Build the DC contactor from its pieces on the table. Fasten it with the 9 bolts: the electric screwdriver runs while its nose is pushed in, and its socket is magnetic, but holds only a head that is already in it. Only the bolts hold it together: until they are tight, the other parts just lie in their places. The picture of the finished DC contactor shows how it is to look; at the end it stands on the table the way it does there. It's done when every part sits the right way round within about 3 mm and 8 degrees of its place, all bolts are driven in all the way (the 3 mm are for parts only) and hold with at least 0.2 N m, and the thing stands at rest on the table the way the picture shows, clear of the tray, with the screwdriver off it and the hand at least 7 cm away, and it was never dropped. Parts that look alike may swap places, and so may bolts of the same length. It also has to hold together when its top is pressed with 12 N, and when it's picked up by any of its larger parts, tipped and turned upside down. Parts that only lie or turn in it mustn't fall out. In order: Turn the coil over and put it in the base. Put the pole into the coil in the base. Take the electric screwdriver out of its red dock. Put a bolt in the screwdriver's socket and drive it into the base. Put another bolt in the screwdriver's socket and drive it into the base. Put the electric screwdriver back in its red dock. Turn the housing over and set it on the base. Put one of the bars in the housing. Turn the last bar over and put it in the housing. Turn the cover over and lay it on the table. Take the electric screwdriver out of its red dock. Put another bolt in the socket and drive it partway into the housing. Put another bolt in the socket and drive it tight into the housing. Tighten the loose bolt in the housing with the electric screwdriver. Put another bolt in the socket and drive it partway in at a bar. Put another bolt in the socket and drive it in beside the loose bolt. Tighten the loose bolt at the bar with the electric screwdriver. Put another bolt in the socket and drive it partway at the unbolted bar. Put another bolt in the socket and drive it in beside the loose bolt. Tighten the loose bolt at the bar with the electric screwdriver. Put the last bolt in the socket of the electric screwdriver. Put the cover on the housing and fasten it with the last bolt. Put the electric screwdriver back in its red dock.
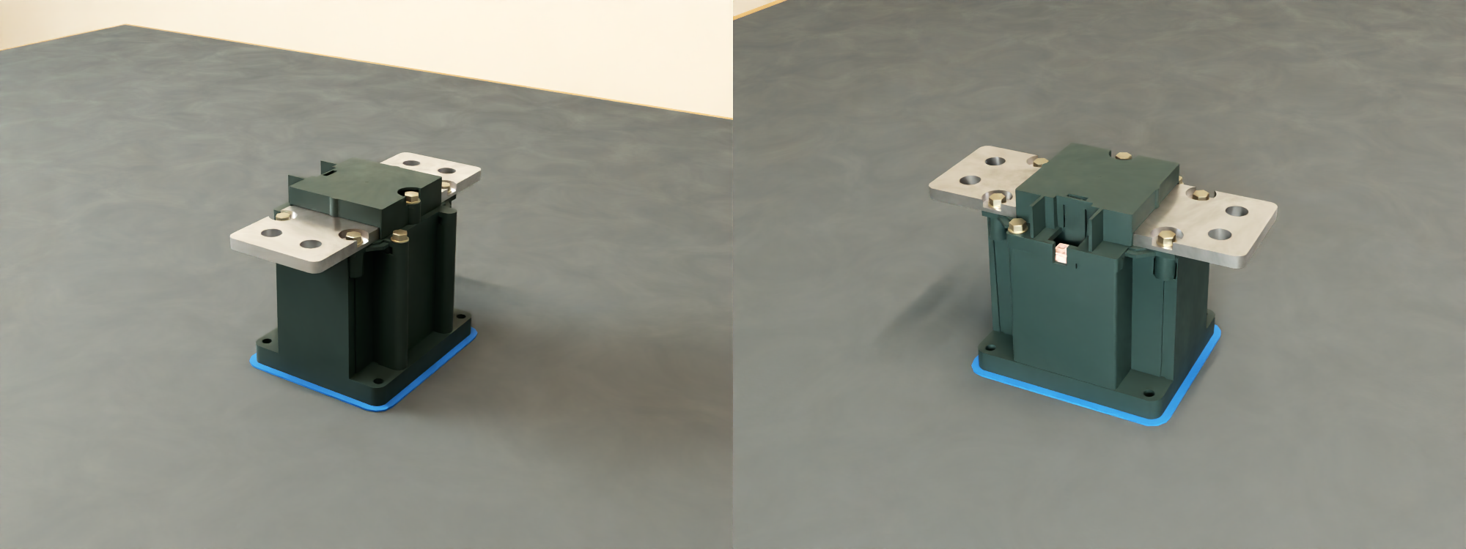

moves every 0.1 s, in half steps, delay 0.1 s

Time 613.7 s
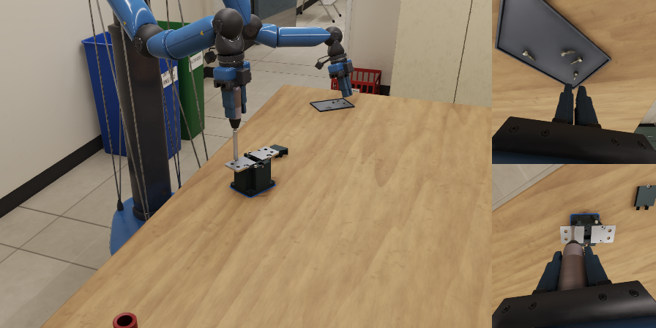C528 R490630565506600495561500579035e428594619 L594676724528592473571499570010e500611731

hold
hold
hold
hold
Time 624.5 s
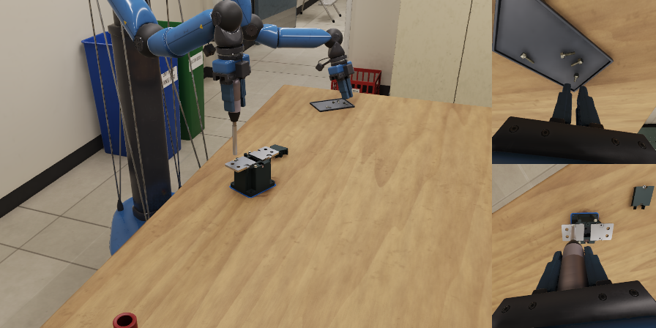C528 R489625564506600495561500579035e429593618 L594679724527592473572499569014e500610731

L501522498
L499516498
L499510498
L500504500501502498503
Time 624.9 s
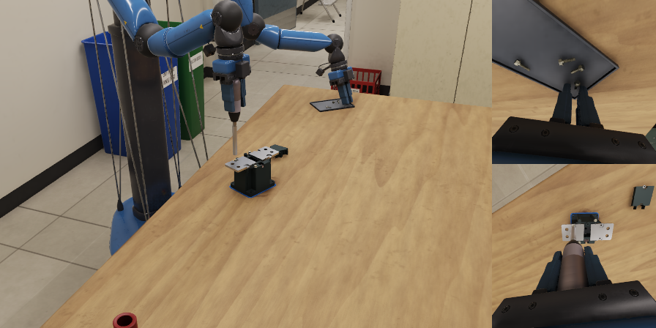C528 R489625564506600495561500579035e429593618 L594683723526592473573499568014e502610731

L501500502
L499500502500500500500
hold
L498500501500500500497
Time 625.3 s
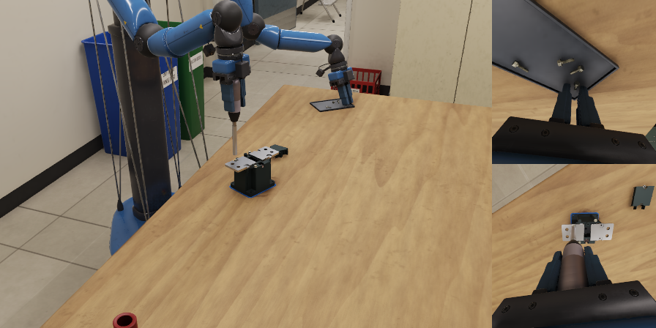C528 R489625564506600495561500579035e429593618 L595684723527592473574498568016e502610731

hold
hold
hold
hold
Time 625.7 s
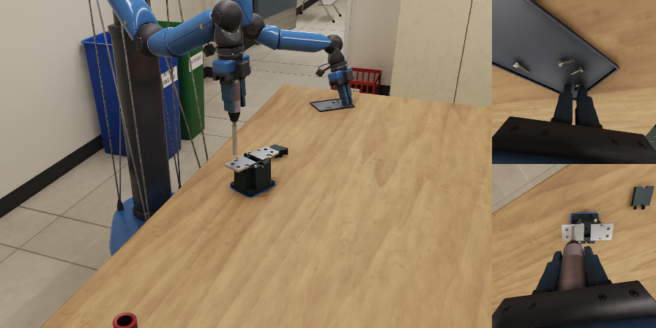C528 R489625564506600495561500579035e429593618 L594684723527592473574498567012e502610731

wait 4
L501500502500500500497
hold
L500500500500500500508
hold
hold
hold
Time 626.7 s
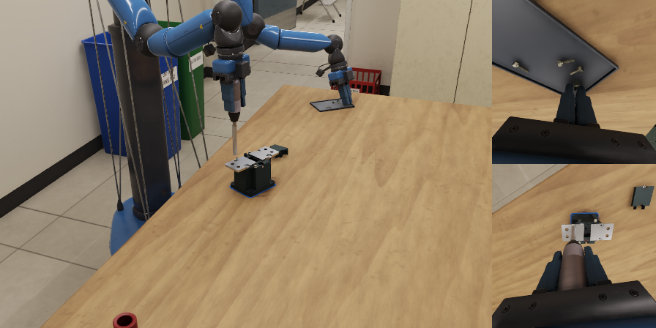C528 R489625564506600495561500579035e429593618 L595684723527592473574498568008e502610731

L500500500500500500497
hold
hold
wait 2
L500500500500500500504
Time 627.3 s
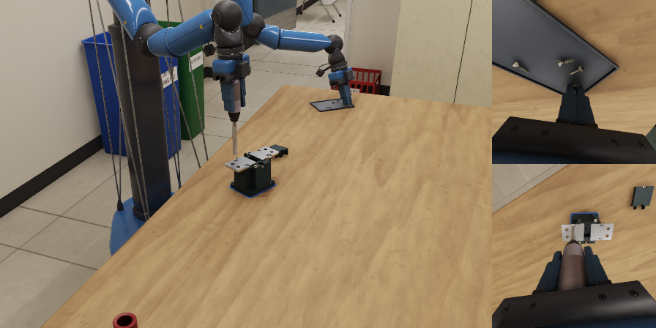C528 R489625564506600495561500579035e429593618 L595684723527592473574498568004e502610731

hold
hold
hold
hold
hold
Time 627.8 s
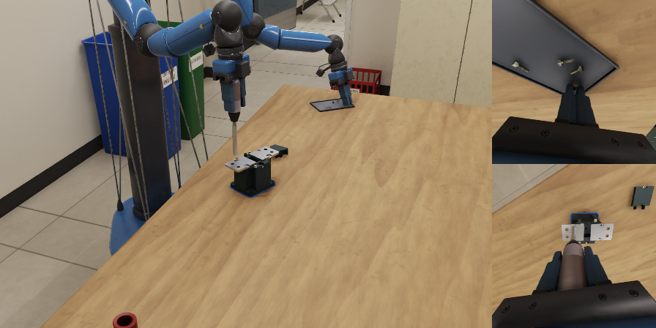C528 R489625564506600495561500579035e429593618 L595684723527592473574498568005e502610731

L497500503501500502500
L494500506503500503500
L492502507509500508500
L490502507515500514500
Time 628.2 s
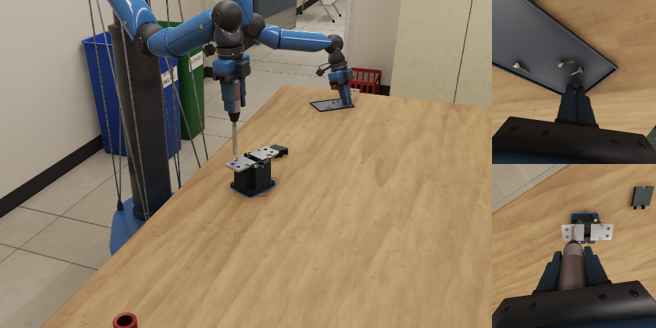C528 R489625564506600495561500579035e429593618 L594684723526593474574499567005e502610731

L490504507519500519500
L491504505523500520500
L493506504524500522500
L493506504524500522500
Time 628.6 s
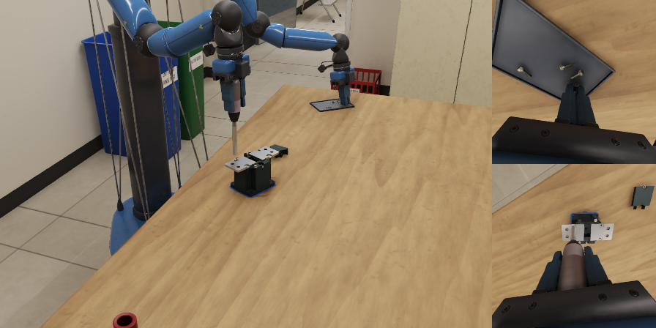C528 R489625564506600495561500579035e429593618 L592684724511599490574499567005e510606728

L495504504518500518500
L498502501
L502500499
hold
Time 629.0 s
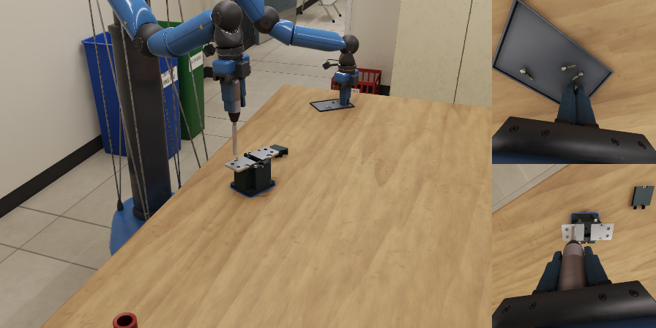C528 R489625564506600495561500579035e429593618 L592685725501600500574499567005e515603726

hold
hold
hold
L502500499500500500497
hold
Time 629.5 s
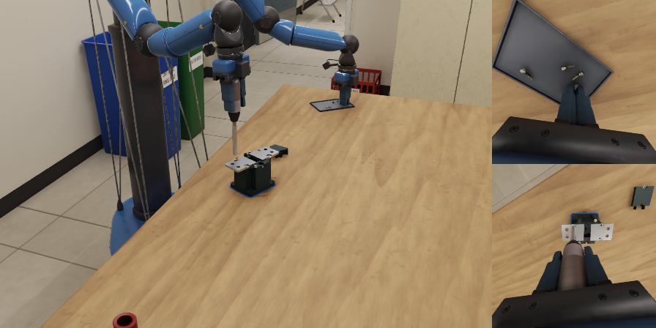C528 R489625564506600495561500579035e429593618 L592685725501600500574499567005e515603726

hold
L500500500499500498508
hold
L498500501500500500497
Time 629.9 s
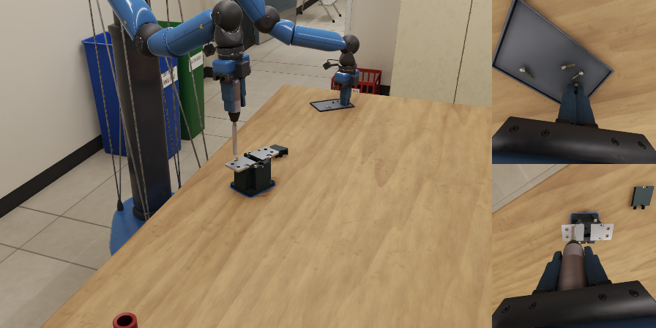C528 R489625564506600495561500579035e429593618 L592685724501600500574499567003e515603726

hold
hold
L500500500500500500508
hold
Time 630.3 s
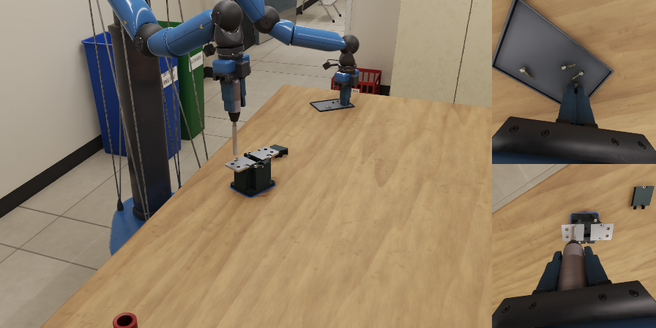C528 R489625564506600495561500579035e429593618 L592685724501600500574499567003e515603726

L501500502500500500508
hold
hold
hold
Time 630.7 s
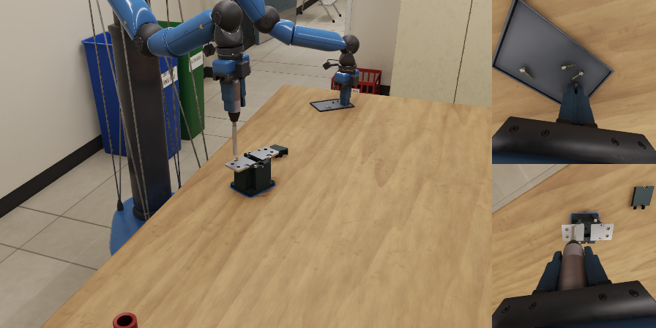C528 R489625564506600495561500579035e429593618 L592685725501600500574499567003e515603726

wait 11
R499496509501500498500 L500494500
R498496521503502495500 L498486501
R496498541505504490500 L492478494498496501500
R493498561510504484500 L483474486496490501500
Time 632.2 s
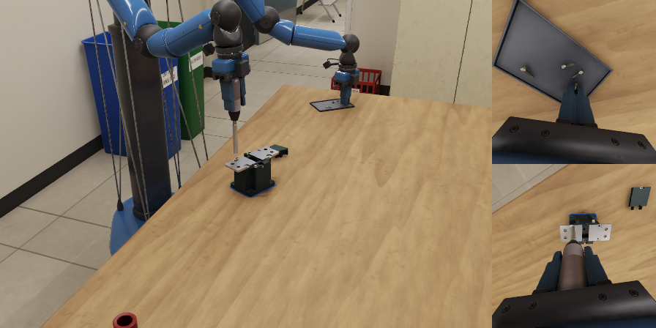C528 R489625566508600496562498579035e428595619 L592684725501600500574499567003e514603726

R491498578514506479500 L469470474492482502500
R489500593518508476500 L455468464489474505500
R487500602520510475500 L441474451486464510500
R487500607523510474500 L427480441485456513500
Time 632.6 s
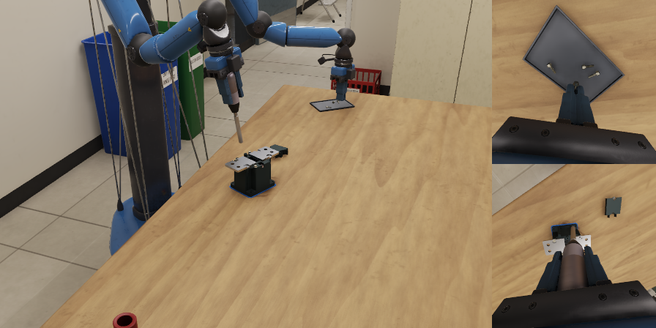C528 R487625586526596506564479574035e416606631 L584676718499600493561506579003e504609725

R487498607525508473500 L417482435484454515500
R486498605526508475500 L412482433485454519500
R487496607528508477500 L412484431486454523500
R489496606529506479500 L414484430487454525500
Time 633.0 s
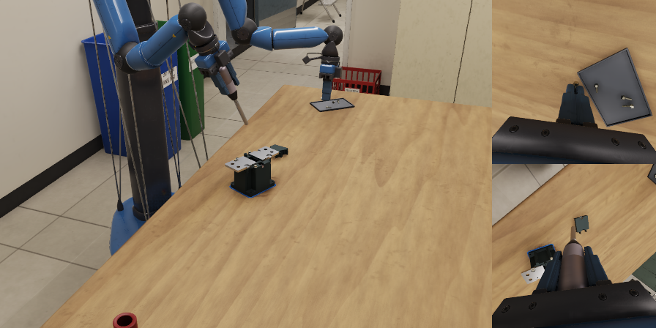C528 R485625609544587520562454563035e402614643 L565673703491598481529521593003e490614724

R491496599528504481500 L414486430490456528500
R490498589526504484500 L414488432492458530500
R490500570521504487500 L414486432495460531500
R495502552516502491500 L412484431495462533500
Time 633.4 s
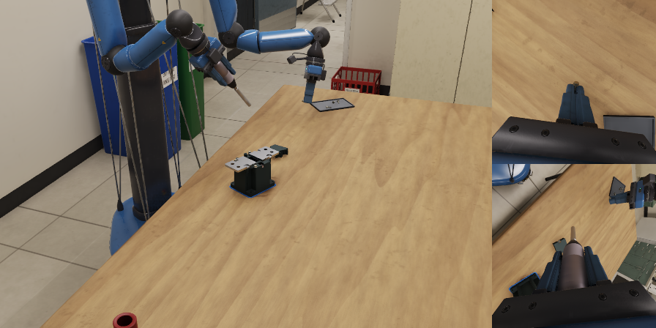C528 R483625628555577533558436551035e392616651 L549670690481594471496529596003e482616724

R502506535511502495500 L412484431499462536500
R508512520 L411480429501464537500
R512516513502500499500 L414480430503466537500
R514516512 L415480434505468538500
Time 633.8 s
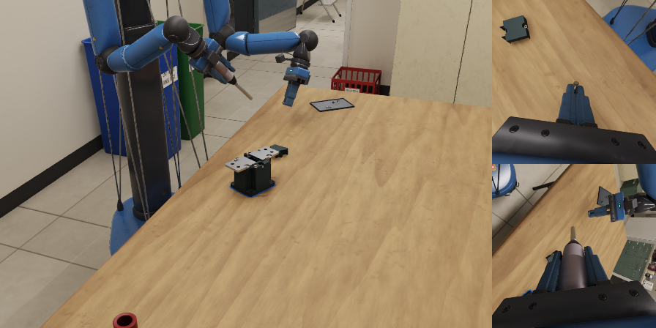C528 R483627636559571538556430545035e387617656 L529666674468587463462524589003e474617724

R512514511 L424482442507474536500
R509510508 L435486451507480529500
R505504503 L452492465507484523500
L468494476505488515500
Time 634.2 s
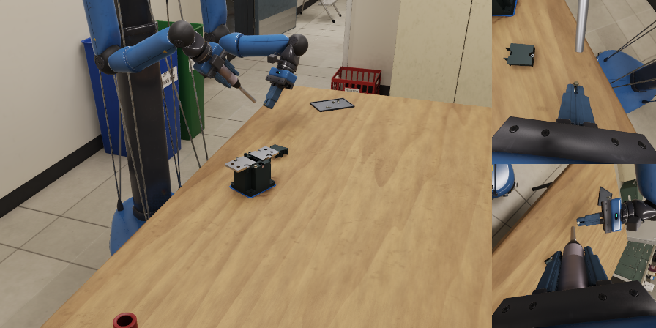C528 R486631639559571538555430545035e387617656 L511662661453579459440505580003e470617725

R500498500 L483496486502494508500
L494500495
L498500501499500502500
hold
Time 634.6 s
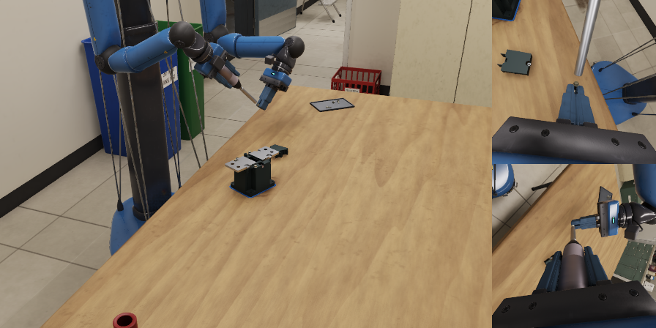C528 R486631639559571538555430545035e387617656 L508662658451577459437501577003e469617725

L500500500500500500500
R498498501
hold
hold
